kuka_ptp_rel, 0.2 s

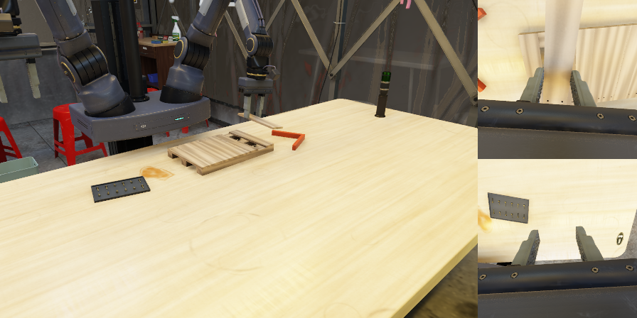R joints -3 11 -33 88 -11 72 -28, 403 -444 304, 3 0 -100, 3 -100 0, 52. L joints -5 25 -11 117 -14 38 -2, 398 219 137, 1 -12 -99, -12 -98 12, 38. Torso joints 516. Base. Camera 1278 -554 477, -71 58 -40, 63 78 0

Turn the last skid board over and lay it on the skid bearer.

R: PTP_REL {A1 0.44, A2 0.44, A3 -0.25, A4 -0.72, A5 0.10, A6 0.82, A7 -0.08}
L: PTP_REL {A1 -4.70, A2 1.87, A3 -4.13, A4 0.30, A5 -3.95, A6 -0.44, A7 9.50}
L: GRIP(31.6)
